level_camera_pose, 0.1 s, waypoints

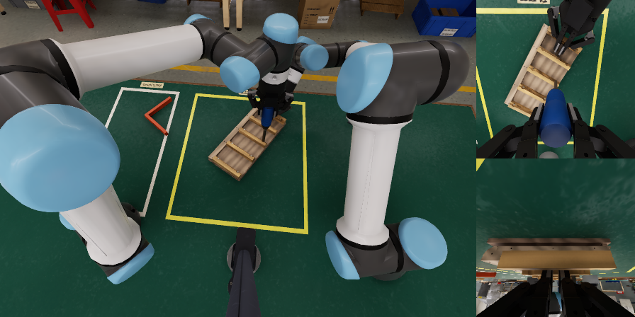R 122 805 618, -43 70 -58, 80 0 -60, 8. L 94 636 507, 0 100 0, 99 0 -10, 35. Camera 845, 0 88 47, 100 0 0
R530701405457570442580500440008 L523659377500600500599500490035

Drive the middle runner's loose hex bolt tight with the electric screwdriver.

R530702404457570443580500440009 L523660377500600500599500490020
